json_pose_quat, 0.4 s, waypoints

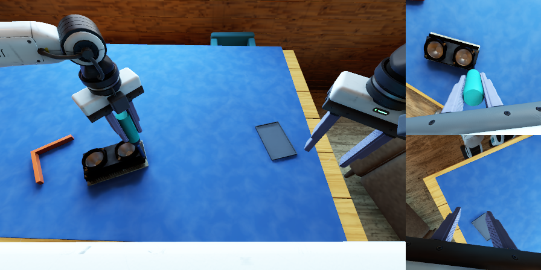R 340 -260 247, 0 0 -100, 53 85 0, 60. L 447 195 168, 0 0 -100, 70 -71 0, 33. Base. Head 0 56. Camera 141 0 606, 56 0 -83, 0 -100 0
{"right": {"position": [0.340, -0.260, 0.247], "rotation": [0.002, -0.274, -0.962, 0.001], "gripper": 0.060}, "left": {"position": [0.447, 0.195, 0.168], "rotation": [0.002, -0.926, -0.378, 0.001], "gripper": 0.033}, "base": [0.000, 0.000, 0.000], "head": [-0.002, 0.977]}

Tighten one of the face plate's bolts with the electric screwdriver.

{"right": {"position": [0.340, -0.260, 0.246], "rotation": [-0.001, -0.274, -0.962, 0.000]}, "left": {"position": [0.444, 0.195, 0.167], "rotation": [0.003, -0.987, -0.160, 0.003], "gripper": 0.000}, "base": [0.000, 0.000, 0.001]}
